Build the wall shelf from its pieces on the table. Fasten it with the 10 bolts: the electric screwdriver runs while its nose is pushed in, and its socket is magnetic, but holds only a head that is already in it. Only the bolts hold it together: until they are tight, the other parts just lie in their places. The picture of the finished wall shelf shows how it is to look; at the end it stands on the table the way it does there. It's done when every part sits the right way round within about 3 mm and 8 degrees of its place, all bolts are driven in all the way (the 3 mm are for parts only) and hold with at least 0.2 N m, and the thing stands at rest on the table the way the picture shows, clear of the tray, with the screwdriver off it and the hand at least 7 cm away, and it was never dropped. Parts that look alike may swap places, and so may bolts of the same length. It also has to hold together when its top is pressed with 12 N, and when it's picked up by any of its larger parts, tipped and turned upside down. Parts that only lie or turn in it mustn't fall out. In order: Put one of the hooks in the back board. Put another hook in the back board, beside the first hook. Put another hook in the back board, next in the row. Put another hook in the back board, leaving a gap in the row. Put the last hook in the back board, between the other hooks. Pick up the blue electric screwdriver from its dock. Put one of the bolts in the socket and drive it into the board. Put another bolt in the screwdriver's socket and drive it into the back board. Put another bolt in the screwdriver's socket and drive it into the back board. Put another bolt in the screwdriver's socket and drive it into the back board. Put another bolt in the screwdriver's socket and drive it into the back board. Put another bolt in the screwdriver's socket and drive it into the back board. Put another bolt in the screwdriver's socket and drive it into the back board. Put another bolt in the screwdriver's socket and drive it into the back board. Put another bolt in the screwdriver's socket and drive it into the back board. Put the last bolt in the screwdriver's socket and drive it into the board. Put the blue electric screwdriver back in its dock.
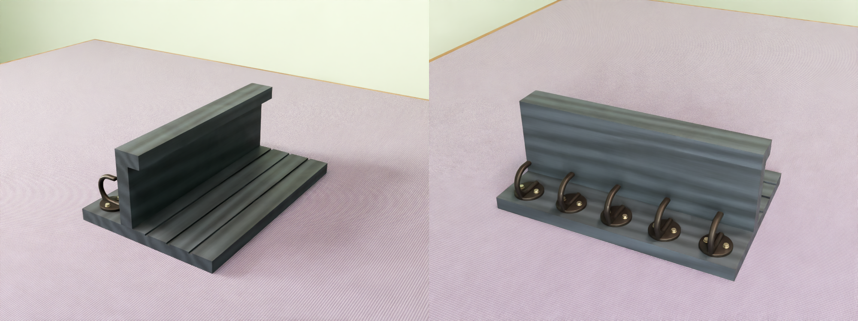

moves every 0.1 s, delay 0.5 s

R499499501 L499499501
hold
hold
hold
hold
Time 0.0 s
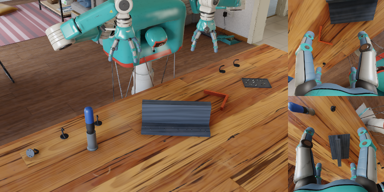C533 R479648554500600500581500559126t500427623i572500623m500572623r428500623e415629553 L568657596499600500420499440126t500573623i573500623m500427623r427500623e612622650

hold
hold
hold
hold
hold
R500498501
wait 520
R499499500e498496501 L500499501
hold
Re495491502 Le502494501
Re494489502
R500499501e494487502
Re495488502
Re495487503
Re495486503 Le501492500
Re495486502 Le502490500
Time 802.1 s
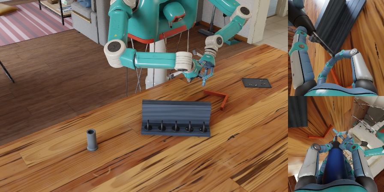C533 R557683577536562570542422547028t500480623i520500622m500521623r478500622e469653563 L570705600464563431411499546000t500506611i586500616m500494611r415500617e634656692

R500497501507511513500i459502465m502457464r540502468 L499499500
R499497501507511513500i459502465m502457464r540502468 L499498501
R500498501507512513500i459502465m502457464r540502468
R500498501507512513500i459502465m502458464r540502468 L500498501
R500498501505508509500i459502465m502458465r540502469
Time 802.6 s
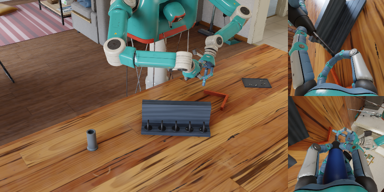C533 R557683577536562570569432525028t500480623i520500622m500521623r478500622e469650562 L570705600464563431411499546000t500505610i586500616m500496610r415500617e634656692

R500498501502503504500i459502465m502458464r540502468
Ri459502465m502457464r540502468
Ri459502465m502457464r540502468
Ri459502465m502458465r540502468
Ri459502465m502458465r540502468
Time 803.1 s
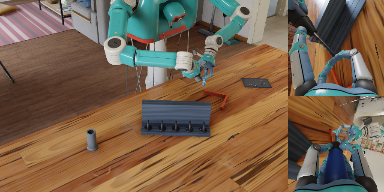C533 R557683577536562570586450500028t500480623i520500622m500521623r478500622e469649562 L570705600464563431411499546000t500505610i586500616m500496610r415500617e634656692

Ri459502465m502458464r540502468
Ri459502465m502457464r540502468
Ri459502465m502457464r540502468
Ri459502465m502458465r540502468
Ri459502465m502458465r540502468
Ri459502465m502458464r540502468
Ri459502465m502457464r540502468
Ri459502465m502457464r540502468
Ri459502465m502458465r540502468
Ri459502465m502458465r540502468
Ri459502465m502458464r540502468
Ri459502465m502457464r540502468
Ri459502465m502457464r540502468
Ri459502465m502458465r540502468
Ri459502465m502458465r540502468
Ri459502465m502458464r540502468
Ri459502465m502457464r540502468
Ri459502465m502457464r540502468
Ri459502465m502458465r540502468
Ri459502465m502458465r540502468
Ri459502465m502458464r540502468
Ri459502465m502457464r540502468
Ri459502465m502457464r540502468
Ri459502465m502458465r540502468
Ri459502465m502458465r540502468
Ri459502465m502458464r540502468
Ri459502465m502457464r540502468
Ri459502465m502457464r540502468
Ri459502465m502458465r540502468
Ri459502465m502458465r540502468
Ri459502465m502458464r540502468
Ri459502465m502457464r540502468
Ri459502465m502457464r540502468
Ri459502465m502458465r540502468
Ri459502465m502458465r540502468
Ri459502465m502458464r540502468
Ri459502465m502457464r540502468
Ri459502465m502457464r540502468
Ri459502465m502458465r540502468
Ri459502465m502458465r540502468
Ri459502465m502458464r540502468
Ri459502465m502457464r540502468
Ri459502465m502457464r540502468
Ri459502465m502458465r540502468
Ri459502465m502458465r540502468
Ri459502465m502458464r540502468
Ri459502465m502457464r540502468
Ri459502465m502457464r540502468
Ri459502465m502458465r540502468
Ri459502465m502458465r540502468
Ri459502465m502458464r540502468
Ri459502465m502457464r540502468
Ri459502465m502457464r540502468
Ri459502465m502458465r540502468
Ri459502465m502458465r540502468
Ri459502465m502458464r540502468
Ri459502465m502457464r540502468
Ri459502465m502457464r540502468
Ri459502465m502458465r540502468
Ri459502465m502458465r540502468
Ri459502465m502458464r540502468
Ri459502465m502457464r540502468
Ri459502465m502457464r540502468
Ri459502465m502458465r540502468
Ri459502465m502458465r540502468
Ri459502465m502458464r540502468
Ri459502465m502457464r540502468
Ri459502465m502457464r540502468
Ri459502465m502458465r540502468
Ri459502465m502458465r540502468
Ri459502465m502458464r540502468
Ri459502465m502457464r540502468
Ri459502465m502457464r540502468
Ri459502465m502458465r540502468
Ri459502465m502458465r540502468
Ri459502465m502458464r540502468
Ri459502465m502457464r540502468
Ri459502465m502457464r540502468
Ri459502465m502458465r540502468
Ri459502465m502458465r540502468
Ri459502465m502458464r540502468 L499499500r499500499
Ri459502465m502457464r540502468 Lt500500499i502500499m500500499r497500498
Ri459502465m502457464r540502468 Lt500504500i507500496m500496500r493500495
Ri459502465m502458464r540502468 Lt500506501i509500493m500493501r492500494
Ri459502466m502458465r540502468 Lt500506501i508500494r493500494
Ri459502466m502458465r540502468 Lt500505501r495500496
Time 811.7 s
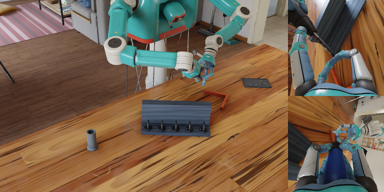C533 R557683577536562570587451498028t500480623i520500622m500521623r478500622e469648562 L570705600464563431411499546000t500505610i586500616m500496610r415500617e634656692

Ri459502465m502457464r540502468 Lt500502500m500497501
Ri459502465m502457464r540502468
R499497500i459502465m502458464r540502468
R496494494i459502466m502458465r540502468
R492489487i459502466m502458465r540502468
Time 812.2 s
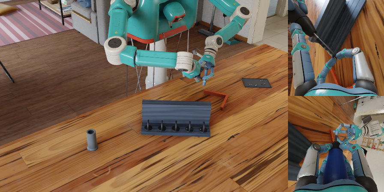C533 R558683577536562570587451498028t500480623i520500622m500521623r478500622e469648562 L569705600464563431411499546007t500511611i594500611m500490610r406500610e634656692

R488488481i459502465m502457464r540502468
R487490477i459502465m502457464r540502468
R485492473495496498500i459502465m502457464r540502468 L503494506
R482493470488491495500i459502466m502458465r540502468 L507490513501499501500
R482489472480485492500i459502466m502458465r540502468e494480494 L516494516508491507500
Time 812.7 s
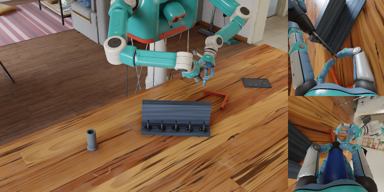C533 R557683575536562570587451498028t500480623i520500622m500521623r478500622e469648561 L570705600464563431411499546011t500512611i596500609m500488611r404500609e634656691

R482483475473479490500i459502465m502457464r540502468 L526500516516482515500t500498500m500503500e512494515
R483479477471475491500i459502465m502457464r540502468 L532504516521476519500t500497498i499500500m500505497
R483480478472472493500i459502465m502457464r540502468 L534505516523472520500t500491494i498500502m500514490r504500503
R483482478473470495500i459502465m502457464r540502468 L535507516523470520500t500486489i495500504m500520482r505500504
R482482477474470497500i459502465m502457464r540502468 L537507514522468519500t500489491i494500504m500516486r505500504
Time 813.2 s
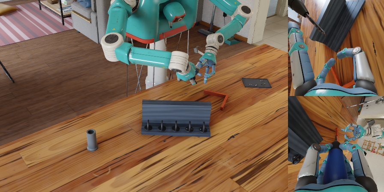C533 R548679561533568565584447513028t500480623i520500622m500521623r478500622e467643560 L572703603464563431410497544011t500512611i596500609m500488611r404500609e636655694

R482481477476469499500i459502465m502457464r540502468 L537508513522467517500t500503505i500500499m500495505r498500498
R482480479477468502500i459502465m502457464r540502468 L537508513521466516500i506500495r496500497
R483486481479470504500i459502465m502458464r540502468 L536508514520465514500t500504504i506500495
R485494483482473505500i459502466m502458465r540502468 L535507515520465513500t500502501i504500497e504496506
R490512488489481504500i459502465m502457464r540502468 L534507516519464511500
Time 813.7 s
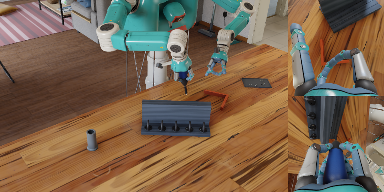C533 R539671547518592535553461575028t500480623i520500622m500521623r478500622e463631557 L591707612470577444411456486000t500505607i592500612m500496606r407500611e641654703

R496530494495490502500i459502465m502457464r540502468 L534507516518462510500
R499539500i459502465m502457464r540502468 L534509516517461509500
R499538502i459502466m502458465r540502468 L534509515517461507500
R499533505i459502466m502458465r540502468 L534509514516461505500
R500527507i459502465m502457464r540502467 L536507513515460503500
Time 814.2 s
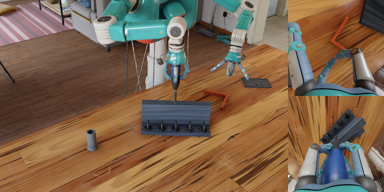C533 R529666535502600503504497600028t500480623i520500622m500521623r478500622e461623557 L611712619479589460458455421004t500509611i596500609m500491611r404500609e643654709

R502521507499500500500i459502465m502457464r540502468 L537508514514459502500
R502516506i459502465m502457464r540502468e502506501 L536510514513459500500
R501508503i459502466m502458465r540502468 L534511513512461499500
Ri459502466m502458465r540502468 L532511511511464498500
Ri459502465m502457464r540502467 L525514510508474497500
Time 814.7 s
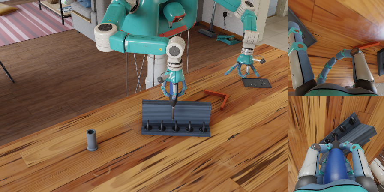C533 R529687535500600501499499600028t500480623i520500622m500521623r478500622e460632558 L631718628489597479531483407004t500509611i596500609m500491611r404500609e644654710

Ri459502465m502457464r540502468 L517516508504485498500
Ri459502465m502458464r540502468 L511518507501493499500
Ri459502466m502458465r540502468 L507517504
Ri459502466m502458465r540502468 L503511502
R499498501i459502465m502457464r540502467 L501503501
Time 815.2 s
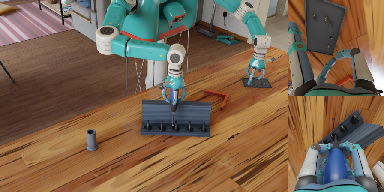C533 R530694537500600500498500600028t500480623i520500622m500521623r478500622e461635559 L650725635499600497586500450004t500509611i596500609m500491611r404500609e642654706

Ri459502465m502457464r540502468
Ri459502466m502458465r540502468
Ri459502466m502458465r540502468
Ri459502465m502457464r540502467
Ri459502465m502457464r540502468
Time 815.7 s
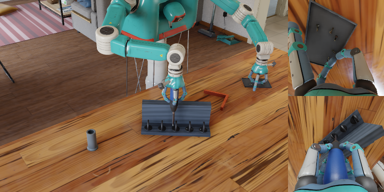C533 R530694537500600500498500600028t500480623i520500622m500521623r478500622e461635559 L655734637500600499591500458004t500509611i596500609m500491611r404500609e640657704

Ri459502465m502458464r540502468
Ri459502466m502458465r540502468
Ri459502466m502458465r540502468
Ri459502465m502457464r540502468
Ri459502465m502457464r540502468
Ri459502466m502458465r540502468
Ri459502466m502458465r540502468
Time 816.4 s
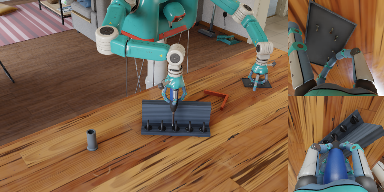C533 R530694537500600500498500600028t500480623i520500622m500521623r478500622e461635559 L655734637500600499591500458004t500509611i596500609m500491611r404500609e640657704

Ri459502465m502457464r540502467
Ri459502465m502457464r540502468
Ri459502466m502458465r540502468
Ri459502466m502458465r540502468
Ri459502465m502457464r540502467
Ri459502465m502457464r540502468
Ri459502466m502458465r540502468
Ri459502466m502458465r540502468
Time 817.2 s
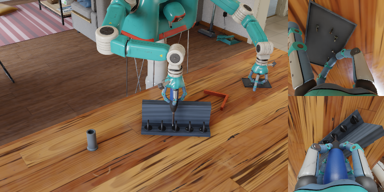C533 R530694537500600500498500600028t500480623i520500622m500521623r478500622e461635559 L655734637500600499591500458004t500509611i596500609m500491611r404500609e640657704

Ri459502465m502457464r540502467
Ri459502465m502457464r540502468
Ri459502466m502458465r540502468
Ri459502466m502458465r540502468
Ri459502465m502457464r540502467
Ri459502465m502457464r540502468
Ri459502466m502458465r540502468
Ri459502466m502458465r540502468
Ri459502465m502457464r540502467
Ri459502465m502457464r540502468
R500497501i459502466m502458465r540502468
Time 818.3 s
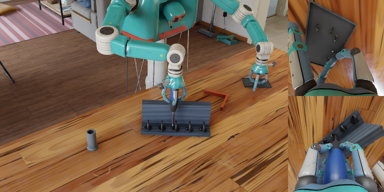C533 R530694537500600500498500600028t500480623i520500622m500521623r478500622e461635559 L655734637500600499591500458004t500509611i596500609m500491611r404500609e640657704

R501499501i459502466m502458465r540502468
R501501501i459502465m502457464r540502467
R500502501i459502465m502457464r540502468
R499502500i459502466m502458465r540502468
R499501500i459502466m502458465r540502468
R500501501i459502465m502457464r540502468
R500501501i459502465m502457464r540502468
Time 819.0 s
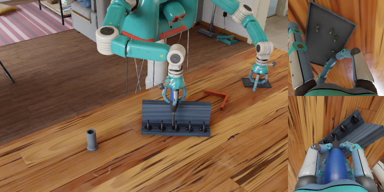C533 R530695537500600500498500600028t500480623i520500622m500521623r478500622e461635559 L655734637500600499591500458004t500509611i596500609m500491611r404500609e640657704

R500501501i459502465m502458464r540502467
R499501501i459502466m502458465r540502468
R499502501i459502466m502458465r540502468
R499503501i459502466m502458465r540502468
R499505501i459502466m502458465r540502468
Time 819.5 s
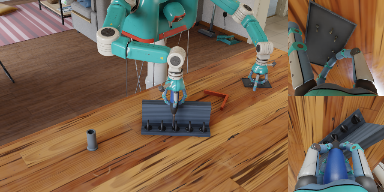C533 R530697537500600500498500600028t500480623i520500622m500521623r478500622e461637559 L655734637500600499591500458004t500509611i596500609m500491611r404500609e640657704

R499497501i459502466m502458465r540502468
Ri459502466m502458465r540502468
Ri459502466m502457464r540502468
Ri459502466m502458465r540502468
Ri459502466m502458465r540502468
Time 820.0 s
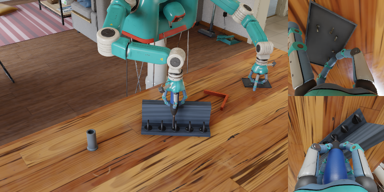C533 R530699537501600500499500600028t500480623i520500622m500521623r478500622e462637559 L655734637500600499591499458004t500509611i596500609m500491611r404500609e640657704

Ri459502466m502458465r540502468
Ri459502466m502458465r540502468
Ri459502466m502457465r540502468
Ri459502466m502457465r540502468
Ri459502466m502458465r540502468
Ri459502466m502458465r540502468
Ri459502466m502458465r540502468
Ri459502466m502457465r540502468
Ri459502466m502457465r540502468
R499495501500499499500i459502466m502458465r540502468
R499492502i459502466m502458465r540502468
R500490502i459502465m502457464r540502468
R500489502i459502466m502457464r540502468
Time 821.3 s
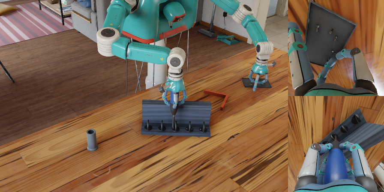C533 R530698537500600500498500600028t500480623i520500622m500521623r478500622e462637559 L655734637500600499591500458004t500509611i596500609m500491611r404500609e640657704

R500490501i459502466m502457465r540502468
R500491500i459502466m502458465r540502468
Ri459502466m502458465r540502468
Ri459502466m502457464r540502468
R499497501i459502466m502457464r540502468
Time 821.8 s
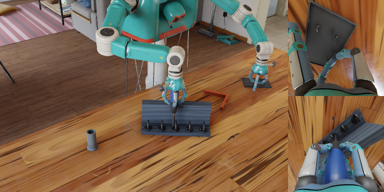C533 R530696537501600500498500600028t500480623i520500622m500521623r478500622e461637559 L655734637500600499591500458004t500509611i596500609m500491611r404500609e640657704

Ri459502465m502457464r540502467
Ri459502466m502458465r540502468
Ri459502466m502458465r540502468
Ri459502465m502457464r540502467
Ri459502466m501457464r540502468
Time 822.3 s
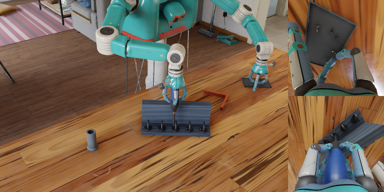C533 R530694537501600500498500600028t500480623i520500622m500521623r478500622e461636559 L655734637500600499591500458004t500509611i596500609m500491611r404500609e640657704

Ri459502466m502457465r540502468
Ri459502466m502458465r540502468
Ri459502466m502458465r540502468
Ri459502466m501457464r540502468
Ri459502466m501457464r540502468
Ri459502465m502457464r540502467
Ri459502466m502458465r540502468
Ri459502466m502458465r540502468
Ri459502465m502457464r540502468
Ri459502466m501457464r540502468
Ri459502465m502457464r540502467
Ri459502466m502458465r540502468
Ri459502466m502458465r540502468
Ri459502465m501457464r540502468
Ri459502466m501457464r540502468
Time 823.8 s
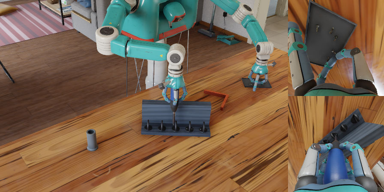C533 R530694537501600500498500600028t500480623i520500622m500521623r478500622e461636559 L655734637500600499591500458004t500509611i596500609m500491611r404500609e640657704

Ri459502465m501457464r540502468
Ri459502466m502458465r540502468
Ri459502466m502458465r540502468
Rt500532478i459502465m501457464r540502468
Ri459502466m501457464r540502468
Ri459502465m501457464r540502468
Ri459502466m501458465r540502468
Ri459502466m501458465r540502468
Ri459502466m501457464r540502468
R499498501i459502466m501457464r540502468
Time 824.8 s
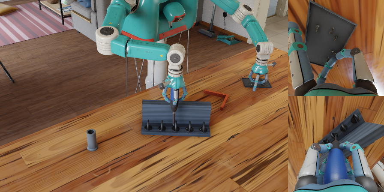C533 R530694537501600500498500600028t500480623i520500622m500521623r478500622e461636559 L655734637500600499591500458004t500509611i596500609m500491611r404500609e640657704

R499500501500500501500i459502465m501457464r540502468
R499501501i459502466m501458465r540502468
R499501501i459502466m501458465r540502468
R499502501i459502466m501457464r540502468
R499502501i459502466m501457464r540502468
R498502501i459502466m501457464r540502468
R499501501i459502466m501458465r540502468
R499500501i459502466m501458465r540502468
R499501501i459502466m501457464r540502468
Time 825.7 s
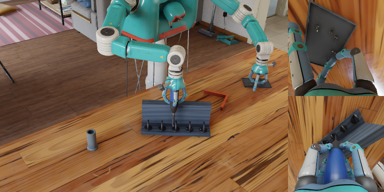C533 R530696537500600500498500600028t500480623i520500622m500521623r478500622e461636559 L655734637500600499591500458004t500509611i596500609m500491611r404500609e640657704

R499502501i459502466m501457464r540502468
R500504501i459502466m501458465r540502468
R500504500i459502466m501458465r540502468
R499497500i459502466m501458465r540502468
Ri459502466m501458465r540502468
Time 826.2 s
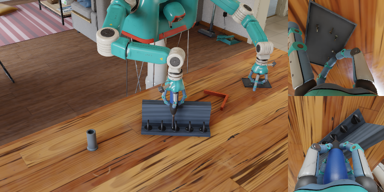C533 R530698537500600500498500600028t500480623i520500622m500521623r478500622e461637559 L655734637500600499591500458004t500509611i596500609m500491611r404500609e640657704

Ri459502466m501458465r540502468
Ri459502466m501457465r540502468
Ri459502465m501457464r540502468
Ri459502466m501458465r540502468
Ri459502466m501458465r540502468
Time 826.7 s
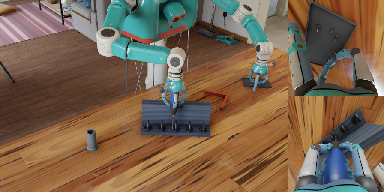C533 R530698537500600500498500600028t500480623i520500622m500521623r478500622e461637559 L655734637500600499591500458004t500509611i596500609m500491611r404500609e640657704

Ri459502466m501458465r540502468
R499499501i459502465m501457464r540502468
Ri459502465m501457464r540502468
Ri459502466m501458465r540502468
Ri459502466m501458465r540502468
Ri459502466m501458465r540502468
R499498501i459502465m501457464r540502468
R500495500500501500500i459502466m501457464r540502468
R501492500i459502465m501457464r540502468
R501489500i459502466m501458465r540502468
R500489501i459502466m501458465r540502468
R500490501i459502466m501457464r540502468
R500492501i459502466m501457464r540502468
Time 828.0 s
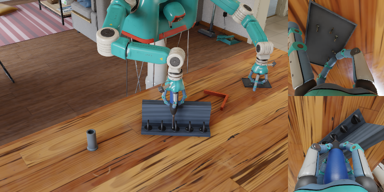C533 R530698537500600500498500600028t500480623i520500622m500521623r478500622e461637559 L655734637500600499591500458004t500509611i596500609m500491611r404500609e640657704

Ri459502465m501457464r540502468
Ri459502466m501458465r540502468
Ri459502466m501458465r540502468
Ri459502466m501457464r540502468
Ri459502466m501457464r540502468
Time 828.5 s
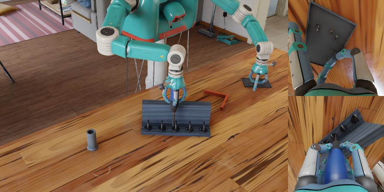C533 R530695537500600500498500600028t500480623i520500622m500521623r478500622e461636559 L655734637500600499591499458004t500509611i596500609m500491611r404500609e640657704

Ri459502465m501457464r540502468
Ri459502465m501458464r540502468
Ri459502466m501458465r540502468
Ri459502465m501458464r540502468
Ri459502466m501457464r540502468
Ri459502466m501457464r540502468
Ri459502465m501458464r540502468
Ri459502465m501458464r540502468
